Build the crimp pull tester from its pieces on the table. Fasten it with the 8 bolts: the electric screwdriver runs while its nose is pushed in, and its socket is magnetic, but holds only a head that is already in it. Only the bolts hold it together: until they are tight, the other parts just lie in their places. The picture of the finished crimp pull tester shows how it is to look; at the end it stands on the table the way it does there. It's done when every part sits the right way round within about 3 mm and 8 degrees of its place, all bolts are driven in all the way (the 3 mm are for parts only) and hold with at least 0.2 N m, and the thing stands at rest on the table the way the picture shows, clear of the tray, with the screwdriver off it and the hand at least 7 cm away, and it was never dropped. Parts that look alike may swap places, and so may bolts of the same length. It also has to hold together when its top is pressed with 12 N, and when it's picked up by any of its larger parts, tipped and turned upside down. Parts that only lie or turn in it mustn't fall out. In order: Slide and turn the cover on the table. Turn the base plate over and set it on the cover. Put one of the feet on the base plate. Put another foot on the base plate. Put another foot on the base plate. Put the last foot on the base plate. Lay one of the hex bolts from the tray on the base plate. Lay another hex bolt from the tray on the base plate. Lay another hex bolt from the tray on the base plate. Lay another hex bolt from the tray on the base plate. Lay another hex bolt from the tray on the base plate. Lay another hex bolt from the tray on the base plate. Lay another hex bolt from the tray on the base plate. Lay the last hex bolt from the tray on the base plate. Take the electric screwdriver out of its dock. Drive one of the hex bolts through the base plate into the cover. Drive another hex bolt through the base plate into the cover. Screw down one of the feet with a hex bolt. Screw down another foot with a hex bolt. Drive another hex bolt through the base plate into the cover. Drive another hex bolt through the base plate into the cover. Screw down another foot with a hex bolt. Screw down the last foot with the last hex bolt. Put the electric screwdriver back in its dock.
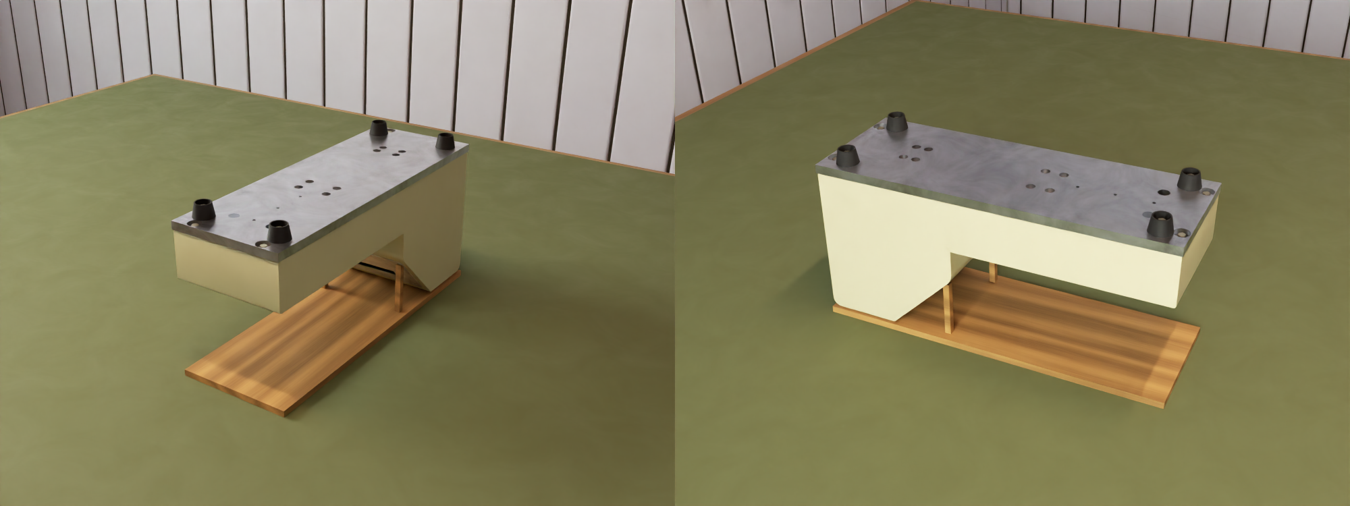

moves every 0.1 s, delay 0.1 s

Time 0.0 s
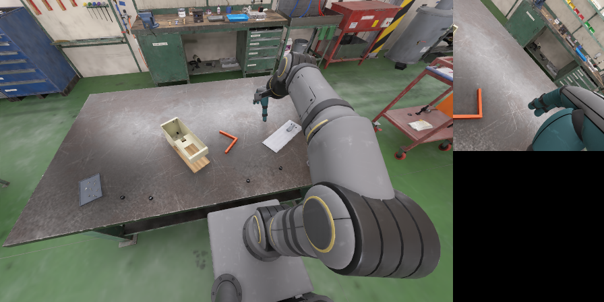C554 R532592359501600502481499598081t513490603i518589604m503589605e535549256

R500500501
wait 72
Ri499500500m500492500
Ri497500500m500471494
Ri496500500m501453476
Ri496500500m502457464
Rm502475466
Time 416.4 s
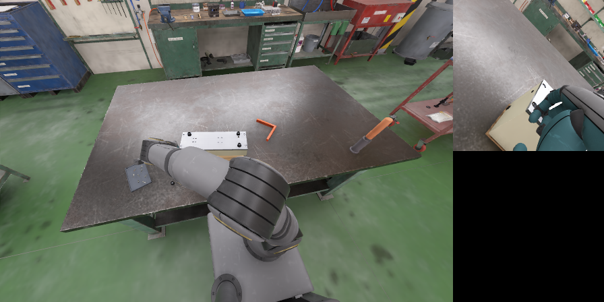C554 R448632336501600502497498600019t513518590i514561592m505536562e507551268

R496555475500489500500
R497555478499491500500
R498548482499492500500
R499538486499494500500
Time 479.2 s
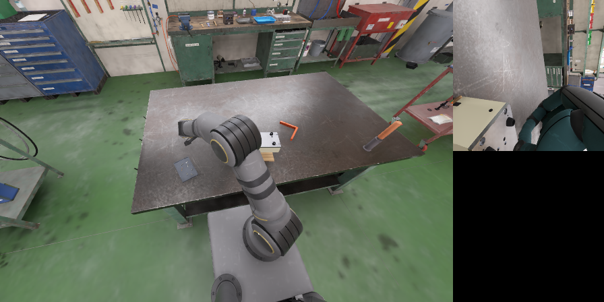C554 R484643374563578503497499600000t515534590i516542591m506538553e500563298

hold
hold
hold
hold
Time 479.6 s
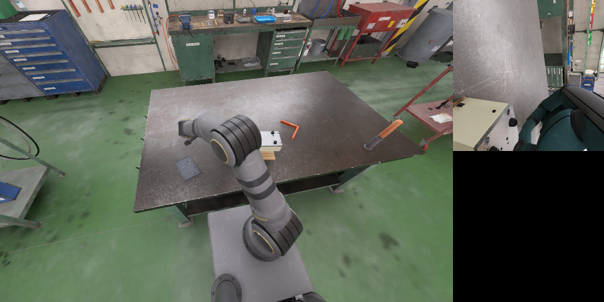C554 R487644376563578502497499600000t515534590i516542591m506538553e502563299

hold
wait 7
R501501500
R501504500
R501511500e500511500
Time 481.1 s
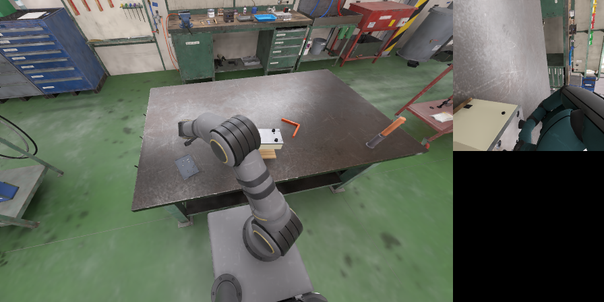C553 R489644380563578502497499600000t515534590i516542591m506538553e504563303

R501542500e501544499
R500545500e502548498
R500546500e503552497
R501544500e504553495
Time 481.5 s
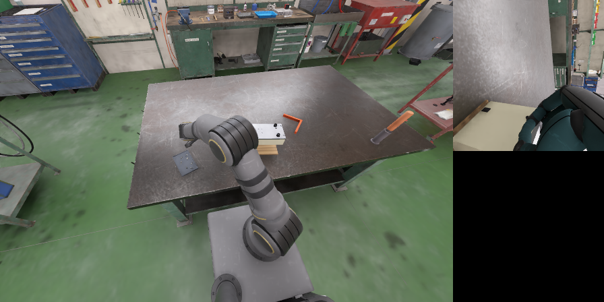C554 R490649377563578502498499600000t515534590i516542591m506538553e504565301

R501541500e506553493
R501536500e507552492
R501531500e508548491
R501523500e509542490
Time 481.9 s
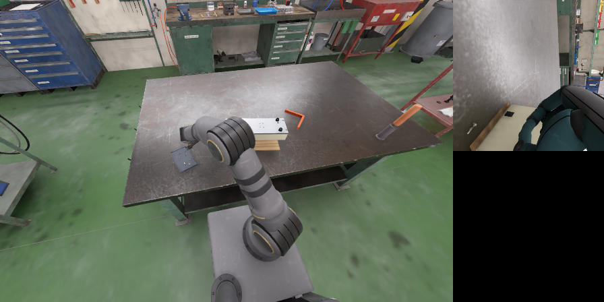C554 R492652379563578502498499600000t515534590i516542591m506538553e505566305

R501516500e509535490
Re509526490
Re507518492
hold
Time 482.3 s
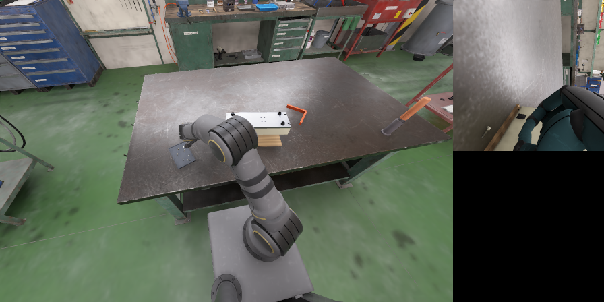C554 R489645377563578503496499600000t515534590i516542591m506538553e505563301

hold
hold
hold
hold
R504507500
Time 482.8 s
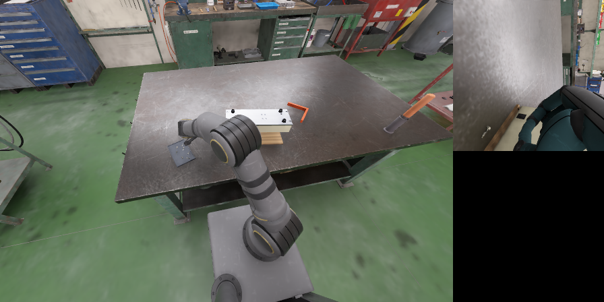C554 R488643378563578502497499600000t515534590i516542591m506538553e504562301

R510517500
R514524500
R516525501
R513519501
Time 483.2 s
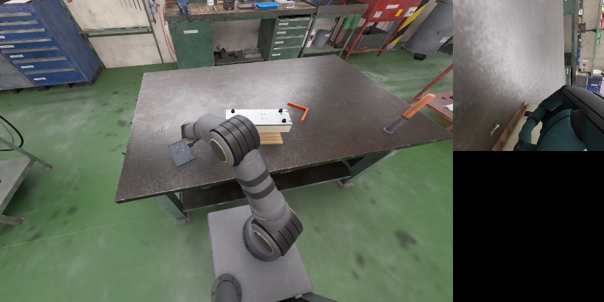C554 R492649378563578502497499600000t515534590i516542591m506538553e503563303

hold
R503504500500500501500
hold
R501500500
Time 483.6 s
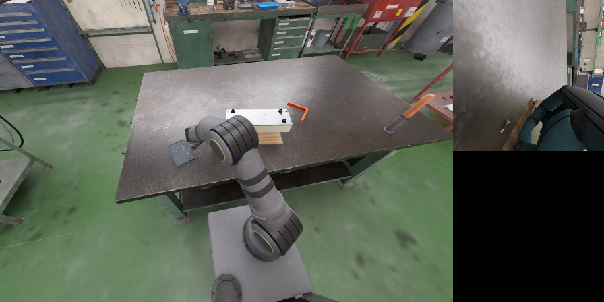C554 R493651378563578502497499600000t515534590i516542591m506538553e503564303

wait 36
R504502501
R508504502
R511508502
R511509503
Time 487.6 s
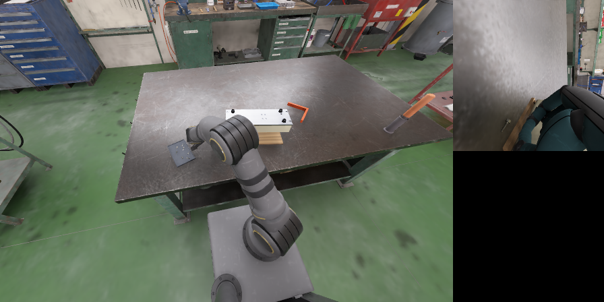C554 R495652379562578502497499600000t515534590i516542591m506538553e503564304

R509510502
R507510502
R504508501
R502505500
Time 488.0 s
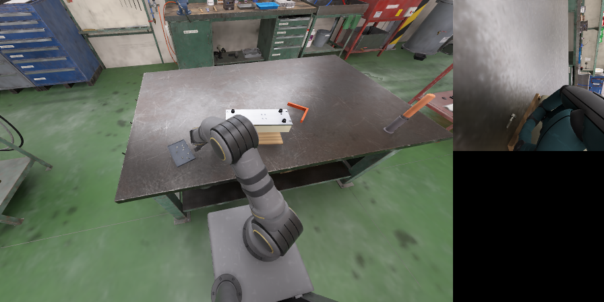C554 R497655379562578502497499600000t515534590i516542591m506538553e503565305

hold
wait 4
R501500501
R501501501
R501502501
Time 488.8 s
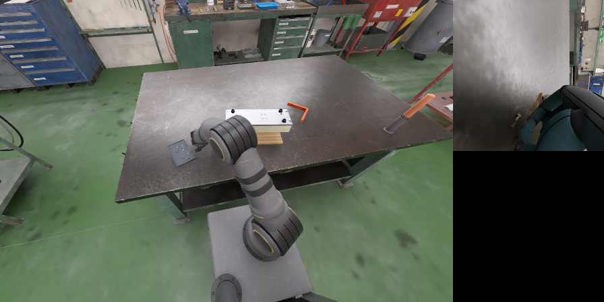C554 R498657379562578502497499600000t515534590i516542591m506538553e503565305

R501502500
R501502500
R501502500
R501502500
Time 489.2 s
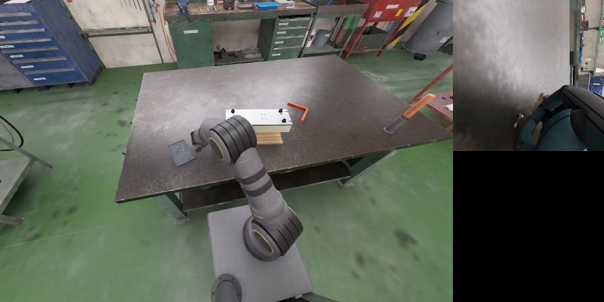C554 R498657379562578502497499600000t515534590i516542591m506538553e503566305

R501502500
R501502500
R501502500
R501502501
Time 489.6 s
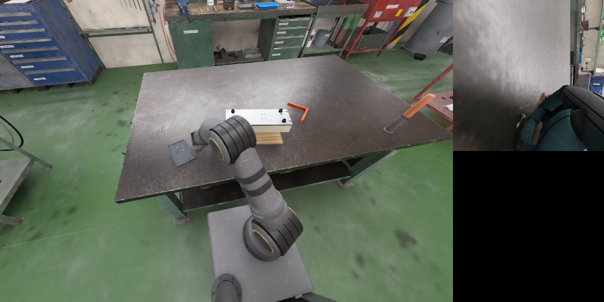C554 R498658379562578502497499600000t515534590i516542591m506538553e502566305

R501500500
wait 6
R498499500
R495499500
R492499500
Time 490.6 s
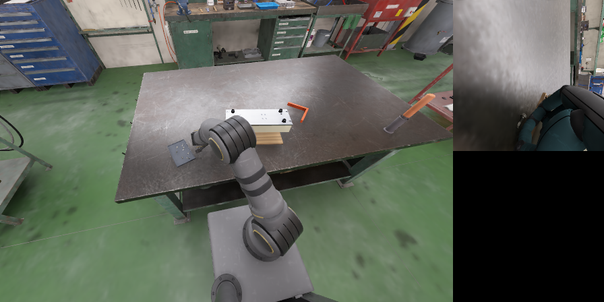C554 R498658379562578502497499600000t515534590i516542591m506538553e502566305

R490499500
R488499500
R487499500
R487500500
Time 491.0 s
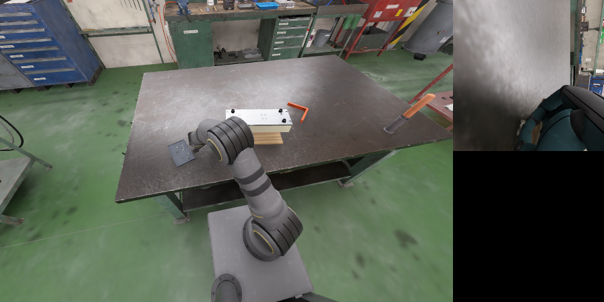C554 R493658379562578502497499600000t515534590i516542591m506538553e501567306

R488500500
R488500500
R488500500
R487500501
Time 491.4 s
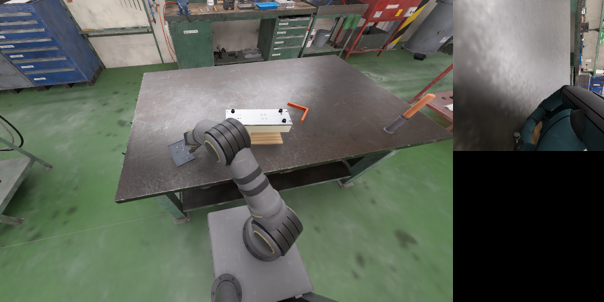C554 R489658379562578502497499600000t515534590i516542591m506538553e499568306

R488500501
R489498500
R492494500
R495489500
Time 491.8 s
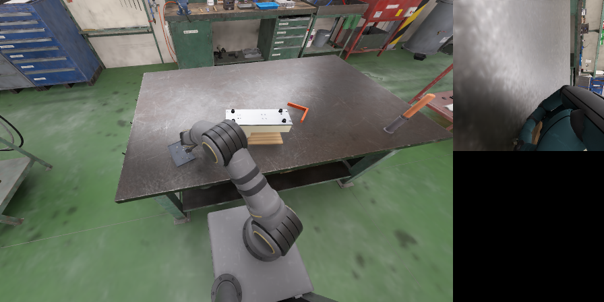C554 R485657379562578502497499600000t515534590i516542591m506538553e498570306

R500484500
R502485500
R503490500
hold
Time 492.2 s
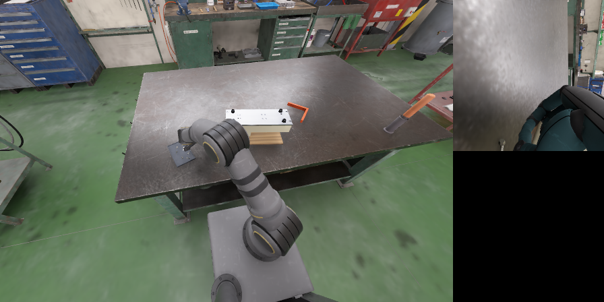C554 R485653379562578502497499600000t515534590i516542591m506538553e499568305

hold
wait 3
R501498499500501503500i501496497m500500501
R502496498501502508500t500504498i500498499m500500503
R504494495501504514500t499498500i499505501m500499507
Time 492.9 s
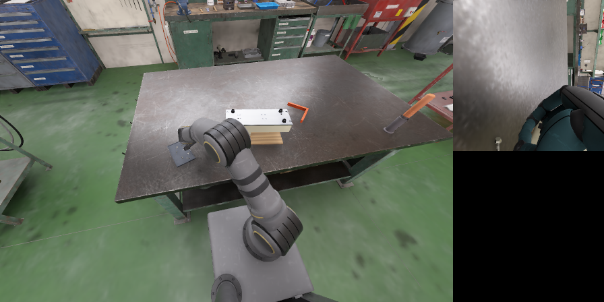C554 R485653379561579502498499600000t515534590i516542591m506538553e500567305

R506492493501505519500t499499500i499504501m500501506
R506491492501505521500t500496500i499507500m500500506
R506491492501505522500t500499500i500502500m500500504
R506491492502505523500t500496500i499504500
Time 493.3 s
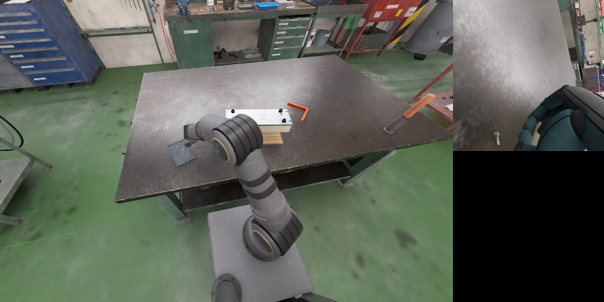C554 R486651377544590501503498600000t515532590i515547592m506537560e505562302

R507492492502505523500t500499500i500501500
R507492491501505523500t500496500i499504500
R507492491501505522500t500499500i500501500
R506493492501504520500t500496500i500503500
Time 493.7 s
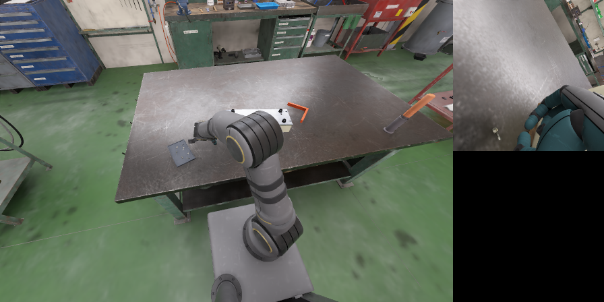C554 R488648373517599501510498599002t515529590i515551592m506537562e514554296

R505494494501504516500
R504496496500503511500t500498500
R502497498500502506500
hold
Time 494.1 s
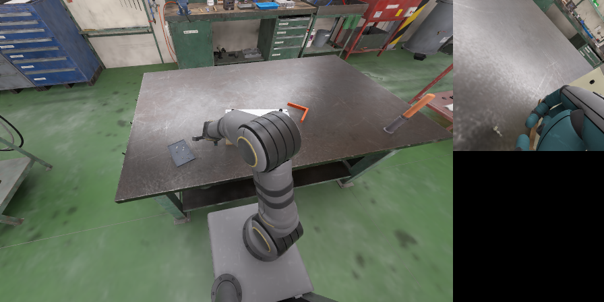C554 R488647372503600501514498599005t515527590i515552592m506537562e517552293

R501500500500500501500
hold
hold
hold
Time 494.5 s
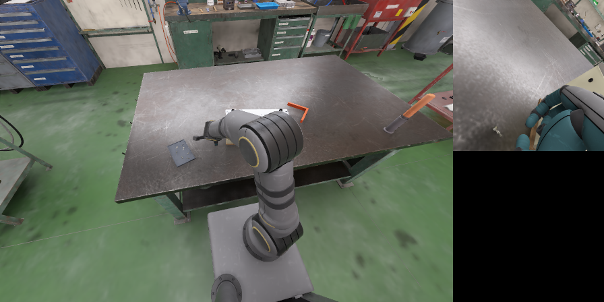C554 R488647372501600501514499599005t515527590i515552592m506537562e518552292

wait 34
R501503501
R502511503
R503518504500499500500
R504521505
R504519505
